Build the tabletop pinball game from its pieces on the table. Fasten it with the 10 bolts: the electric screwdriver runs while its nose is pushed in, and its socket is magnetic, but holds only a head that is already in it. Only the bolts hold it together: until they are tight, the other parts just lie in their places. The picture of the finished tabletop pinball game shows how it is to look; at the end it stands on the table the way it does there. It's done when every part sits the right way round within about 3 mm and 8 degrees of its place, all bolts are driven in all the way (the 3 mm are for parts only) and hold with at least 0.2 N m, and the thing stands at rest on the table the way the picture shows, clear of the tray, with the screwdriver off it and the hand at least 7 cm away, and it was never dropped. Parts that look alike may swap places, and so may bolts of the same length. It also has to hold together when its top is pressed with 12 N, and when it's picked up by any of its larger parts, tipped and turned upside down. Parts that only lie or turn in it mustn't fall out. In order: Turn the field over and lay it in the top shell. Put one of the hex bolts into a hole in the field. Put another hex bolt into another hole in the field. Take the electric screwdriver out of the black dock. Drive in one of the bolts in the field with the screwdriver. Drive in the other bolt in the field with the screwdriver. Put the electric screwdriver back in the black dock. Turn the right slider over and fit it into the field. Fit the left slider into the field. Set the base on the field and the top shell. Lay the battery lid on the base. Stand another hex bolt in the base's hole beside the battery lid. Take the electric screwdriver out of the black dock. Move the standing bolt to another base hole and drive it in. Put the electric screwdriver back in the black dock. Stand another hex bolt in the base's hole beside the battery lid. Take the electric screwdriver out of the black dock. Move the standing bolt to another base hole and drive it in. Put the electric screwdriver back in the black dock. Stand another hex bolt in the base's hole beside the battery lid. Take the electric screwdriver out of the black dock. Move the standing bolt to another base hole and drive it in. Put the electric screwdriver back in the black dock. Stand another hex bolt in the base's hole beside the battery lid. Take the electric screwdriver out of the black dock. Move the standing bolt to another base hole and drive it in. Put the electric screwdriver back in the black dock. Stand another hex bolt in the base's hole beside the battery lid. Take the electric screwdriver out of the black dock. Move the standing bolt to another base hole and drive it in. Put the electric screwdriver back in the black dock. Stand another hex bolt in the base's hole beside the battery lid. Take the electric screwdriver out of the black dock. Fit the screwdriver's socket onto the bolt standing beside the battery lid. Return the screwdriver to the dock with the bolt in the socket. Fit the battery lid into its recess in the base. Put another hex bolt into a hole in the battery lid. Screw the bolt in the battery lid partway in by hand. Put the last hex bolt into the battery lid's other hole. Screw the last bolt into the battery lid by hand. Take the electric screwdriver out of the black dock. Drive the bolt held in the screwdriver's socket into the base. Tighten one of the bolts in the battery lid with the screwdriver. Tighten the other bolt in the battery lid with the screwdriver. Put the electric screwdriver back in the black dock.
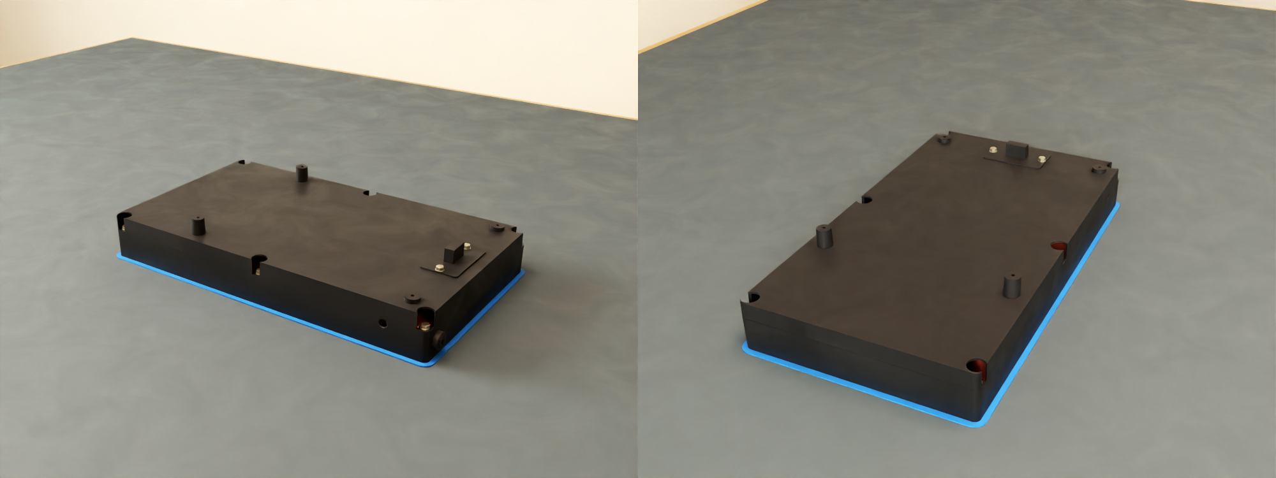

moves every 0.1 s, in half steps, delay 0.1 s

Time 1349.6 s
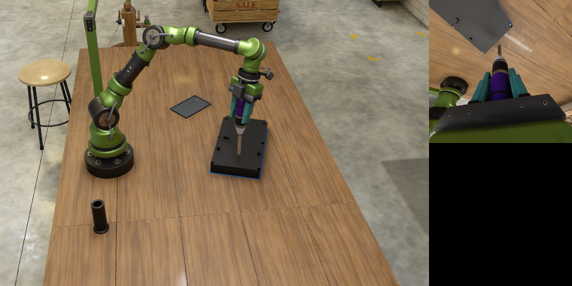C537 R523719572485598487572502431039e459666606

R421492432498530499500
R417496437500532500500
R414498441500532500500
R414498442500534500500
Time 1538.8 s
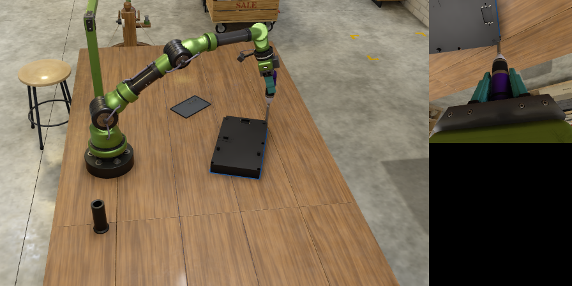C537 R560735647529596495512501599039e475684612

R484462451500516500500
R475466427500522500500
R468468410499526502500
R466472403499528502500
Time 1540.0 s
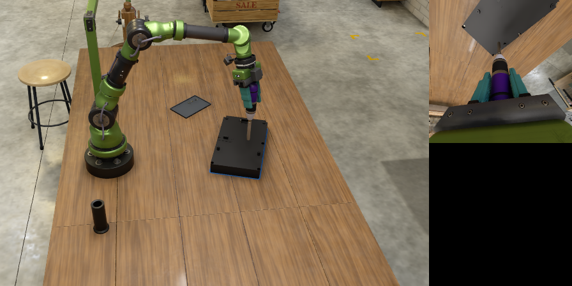C537 R536719592521596479566501575039e448658592

R429488420500538500500
R425492427500540500500
R422496430499540502500
R417496431499542502500
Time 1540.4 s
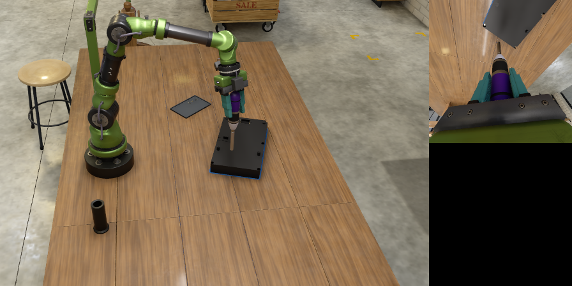C537 R520717575515596475585501553039e435653590

R415496430500544500500
R417496433500544500500
R419498434499544502500
R420498430499546502500
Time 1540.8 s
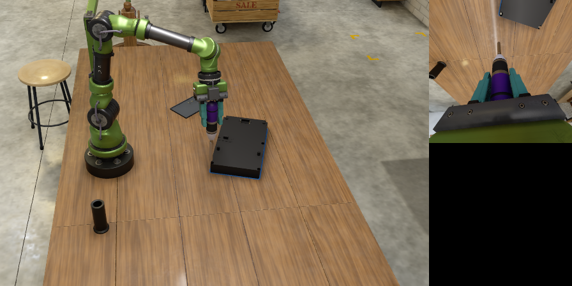C537 R501717560506596471597501522039e423651590

R420498428499548502500
R424500425499550502500
R428500424500554500500
R430500425500556500500
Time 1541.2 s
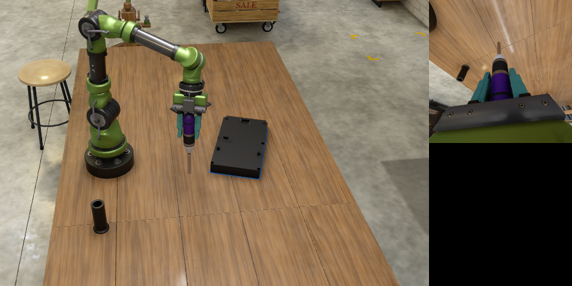C537 R484717543494596472599502485039e417650590

R431498427500556500500
R432498432497556501500
R431498435499556502500
R425498440500556500500
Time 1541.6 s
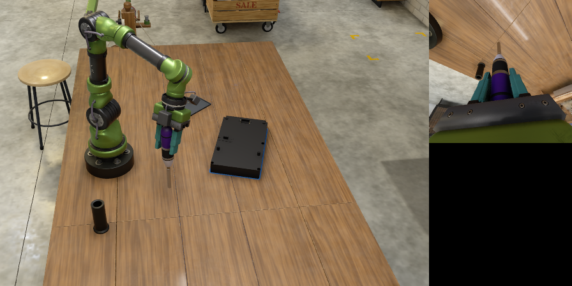C537 R469717527482596476583502445039e418650588

R418498448500558500500
R412500459500556500500
R409500468498556499500
R403496481497554501500
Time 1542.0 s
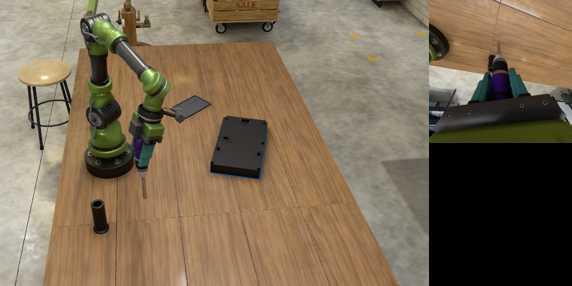C537 R450718517475596486552502415039e419651586

R402494491499550502500
R411498496500542500500
R425500499500530500500
R438500497500516500500
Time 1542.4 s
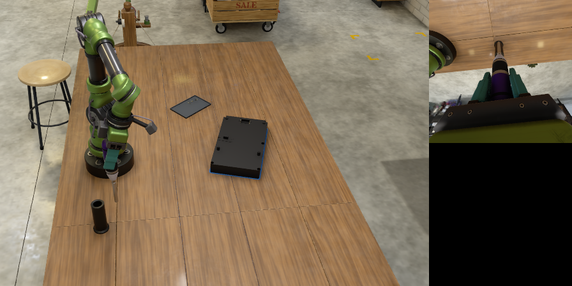C537 R430717515472596496519501402039e415650587

R449500496500506500500
R461498496
R476496496
R488498498
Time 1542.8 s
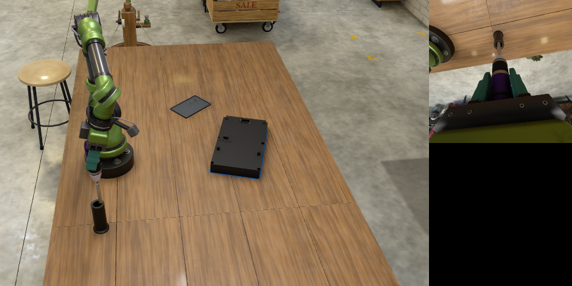C537 R420718514472596497514501401039e412650588

hold
hold
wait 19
R498496499
R496498501
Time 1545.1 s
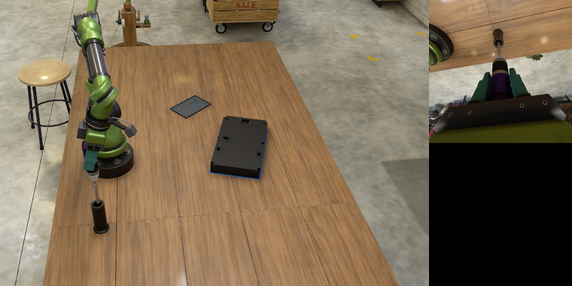C537 R419718514471596497514501401039e412650589

R496512501
R497530501
R499540502
R500542500
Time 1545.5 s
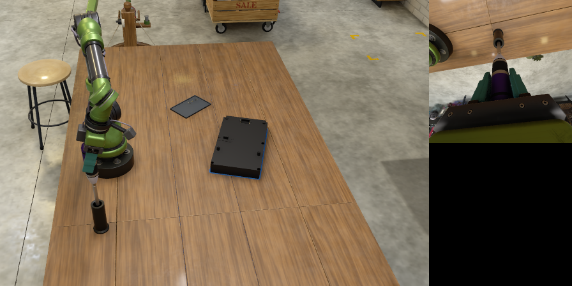C537 R418721514471596497515501401039e412650588

R498550499
R498560499
R498560499499500502500
R498552499
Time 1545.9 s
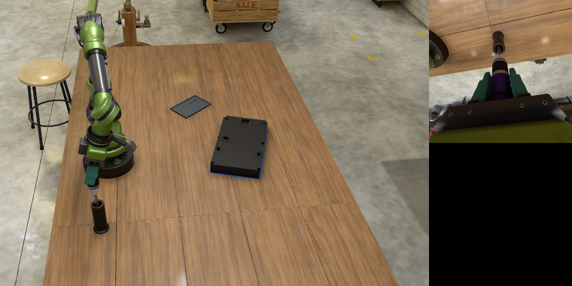C537 R418733514471596497514501401039e415650586

R500538500
R502524501
R503514499
R503514499
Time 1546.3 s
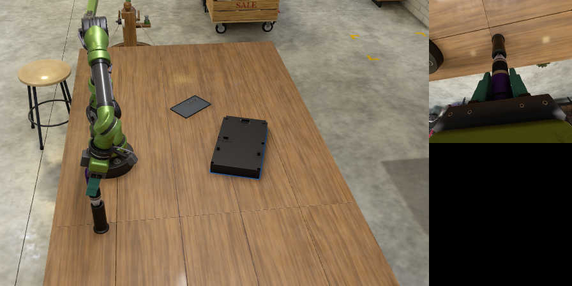C537 R418741514470595497514501401039e418651583

R502516501
hold
hold
hold
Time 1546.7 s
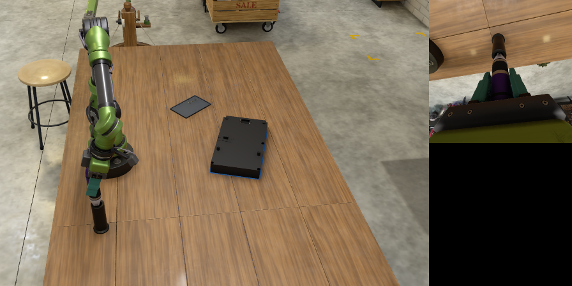C537 R418741513469595497514502401039e419651582

hold
hold
hold
R500518500499500496521
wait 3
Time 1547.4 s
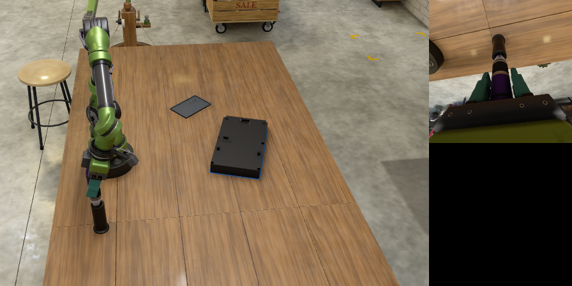C537 R418743513470595497514502401052e419651582

hold
hold
hold
hold
hold
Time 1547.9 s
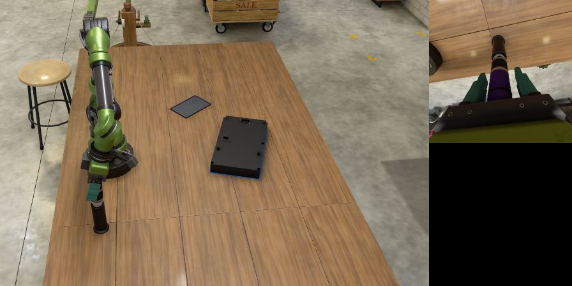C537 R418744513471596497514501401060e419651582

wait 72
R502496501
R512486502
R523472501
R532456504
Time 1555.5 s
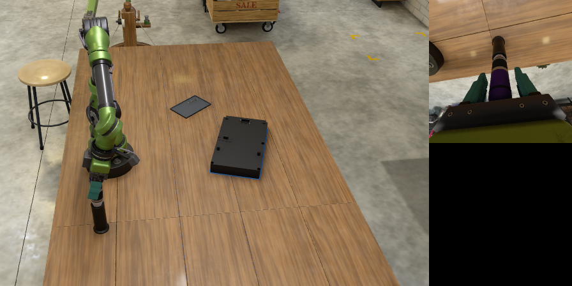C537 R420741514471596497514501401060e419651582

R544444508
R556432510500496500500
R566430509500488500460
R573454507501470496460
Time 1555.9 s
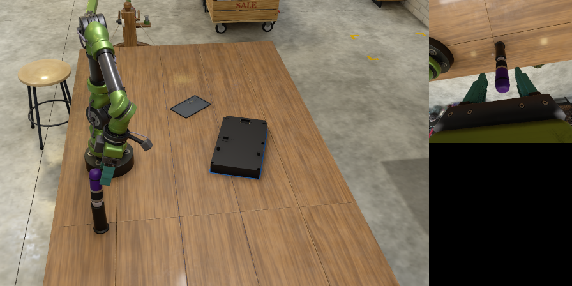C537 R430728515471596496517501401060e416650585

R576484506504452495460
R572502504504444495500
R570512506502442492460
R565518506504442493469
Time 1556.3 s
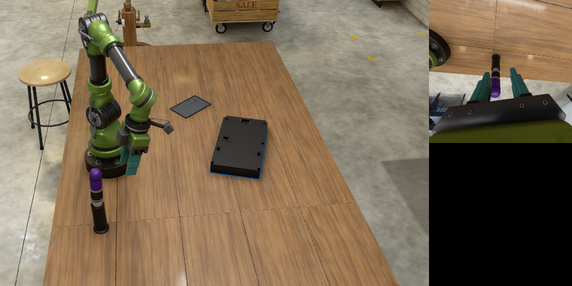C537 R446725517477597488550501414035e417650586

R565518508504442493500
R560518515506442496500
R558516523506442496500
R553516530506444496500
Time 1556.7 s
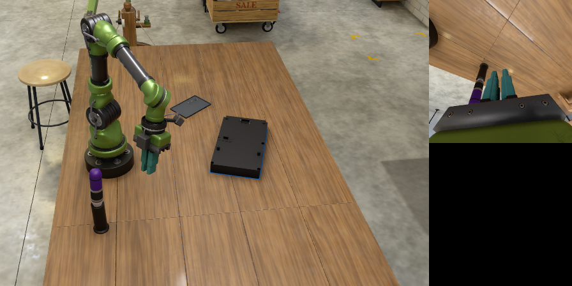C537 R460729520487598485583502444011e419651586

R550514535506444496500
R550514539508442496500
R550516541507442498500
R547516543507442498500
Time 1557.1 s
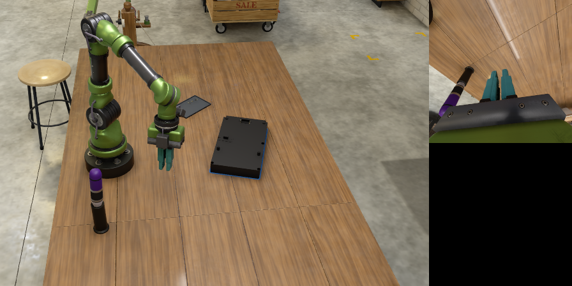C537 R471732528497599486599501485011e419651586

R544512546508444501500
R539510548508444501500
R532510550508442501500
R527510553508442502500
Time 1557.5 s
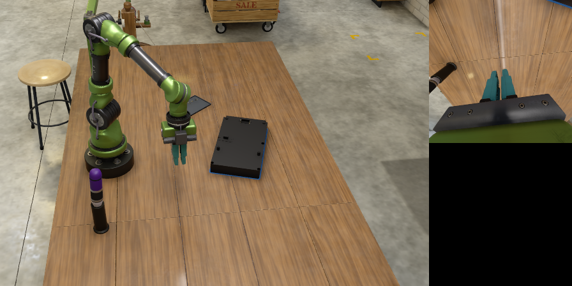C537 R481735538501600491596501528011e421651587

R526508555506442502500
R526506557505442504500
R526504557507442504500
R524504556507444504500
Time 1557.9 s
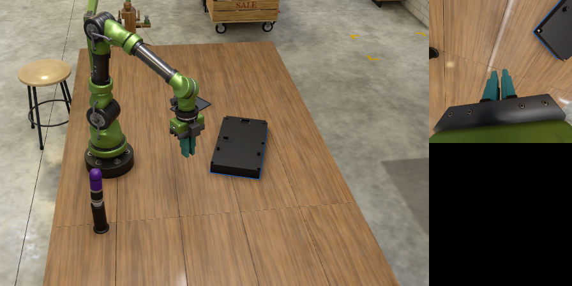C537 R486736550502600496574501567011e421651587

R524506556504444506500
R524506556504442506500
R524508556504442506500
R524506556502442507500
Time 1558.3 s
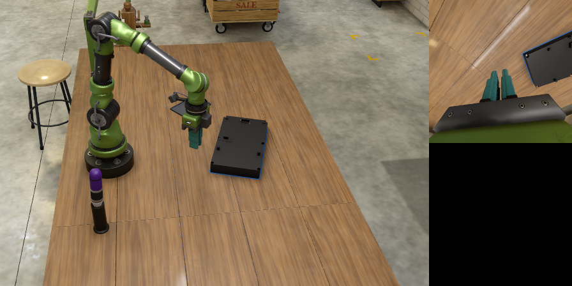C537 R492737563498600500538501592011e424651588

R522506555502442507500
R521506553502444507500
R519506552500444506500
R512504554500442506500
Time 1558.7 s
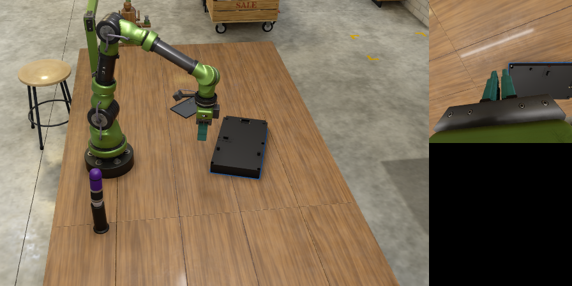C537 R496739575493600499495501600011e429652589

R505502556498442506500
R499500556498442506500
R492500556498444508500
R492500556496444507500
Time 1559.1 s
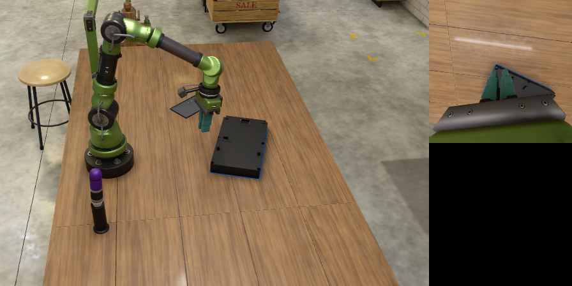C537 R497739588490599493452501588011e431652590

R494500557496442505500
R492500556496442505500
R490498556494444504500
R490498556494444504500
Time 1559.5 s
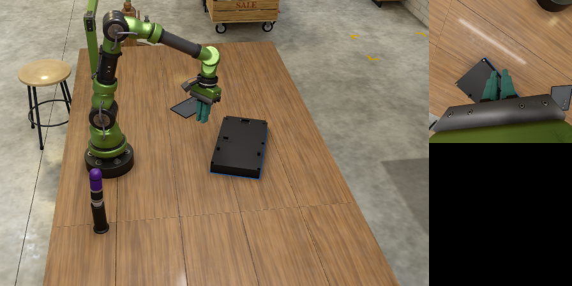C537 R495739600490598485419501559011e431652593

R490500556495442503500
R492502556493442502500
R496502558493444502500
R496502558493444502500
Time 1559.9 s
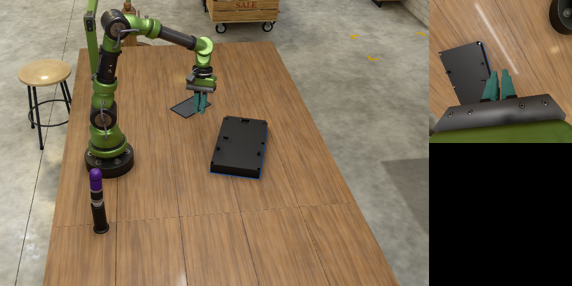C537 R493739613497597476402501519011e431652595

R495500559494442500500
R497504562494442500500
R497508566494442498500e514504509
R499512569494442498500
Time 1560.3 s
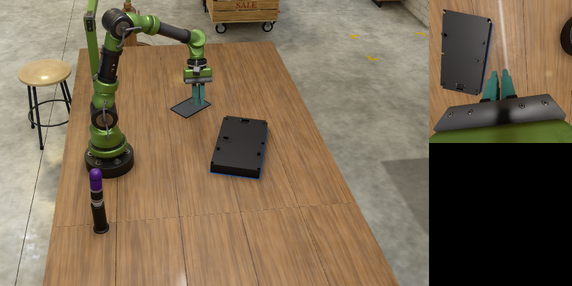C537 R492740626508596472403500474011e432652598

R501516570495444496500
R501518576495444496500
R500518578495442496500
R498518577496442494500
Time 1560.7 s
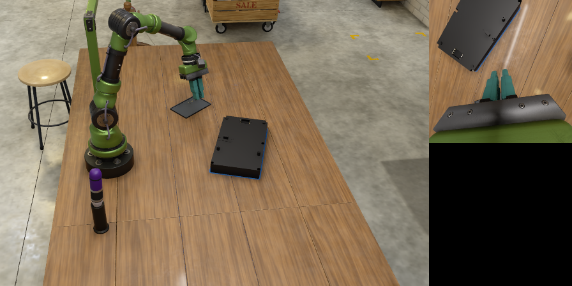C537 R492743642522594474423500436011e436654601

R496522577496444494500
R491530581496444494500
R487536584498442493500
R482544589500442494500
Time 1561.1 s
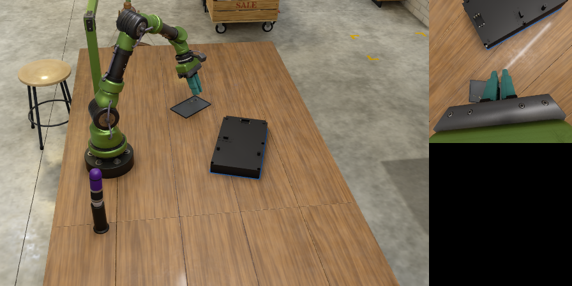C537 R490749660536592483458500409011e441657607

R479550592500444494500
R478550594500444494500
R477550591500446494500
R477548583502452494500
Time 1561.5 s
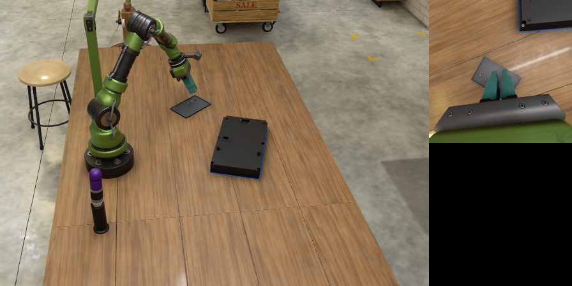C537 R485760680544590500500500400011e447662617

R482544570502462494500
R488542549501474496500
R493540527503482499500
R498532512
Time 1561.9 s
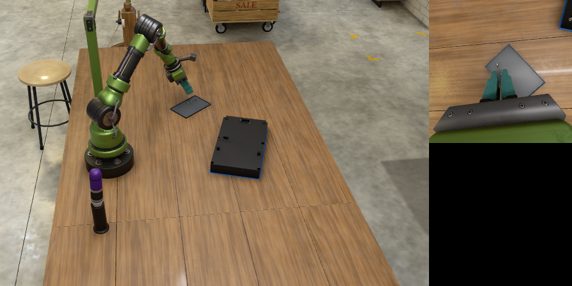C537 R481770694545589512526500403011e451669626

R501524503
R503512499
R501504498
hold
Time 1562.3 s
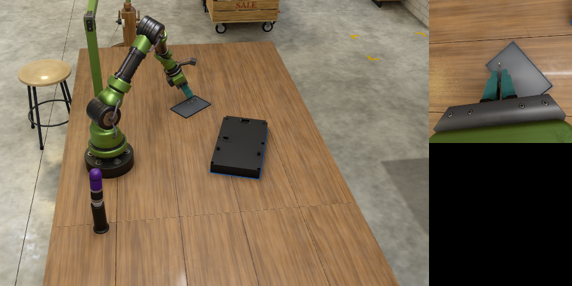C537 R482774694545588514528501404011e452671629

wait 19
R500500500500500500503
R508502502
R518506504500502500500
R527508507
R535508509500504500500
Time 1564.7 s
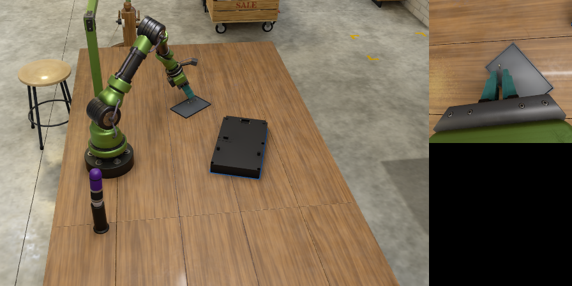C537 R483775695545588513527501404014e453672629

R535510509
R529514507501502498500
R519516506501502498500
R509514505
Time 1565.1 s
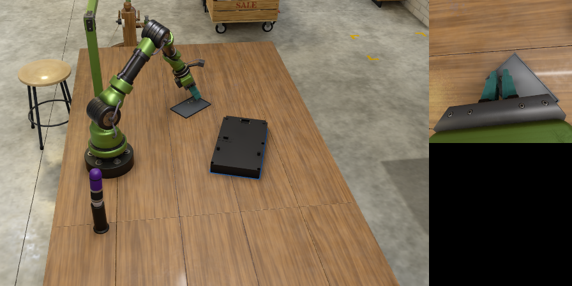C537 R490777697545588512525500403014e456676631

R502512501
R500508500500500500500
hold
hold
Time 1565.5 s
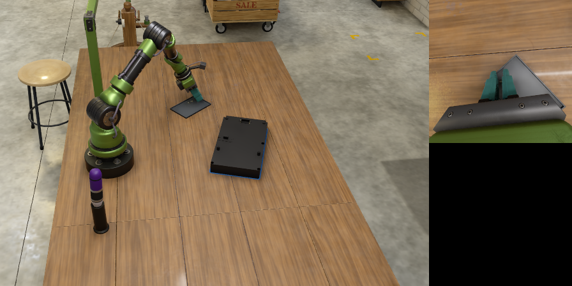C537 R492780697546588512525500403014e457678632

hold
hold
hold
hold
hold
hold
hold
hold
R500502500
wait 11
R499500502
R497500501
hold
R500502500
hold
R500504500500500500486
hold
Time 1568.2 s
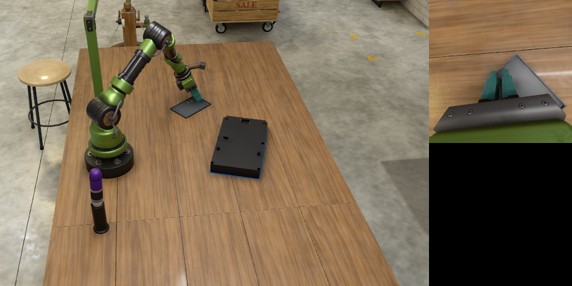C537 R491780697546588512525500403014e457678633

hold
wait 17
R500500500
R501488498
R502470494500504500500e501488484
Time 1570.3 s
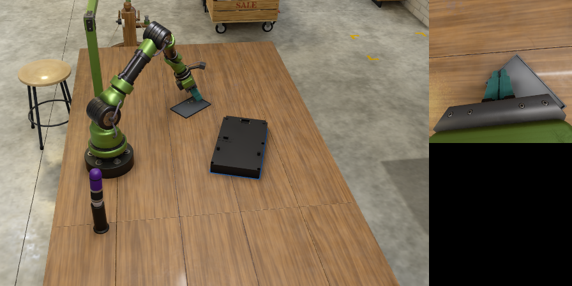C537 R491780697546588512525500403006e457678633

R511452480500514500500
R521444463500524500500
R532442445500538500500
R539448431500550500500
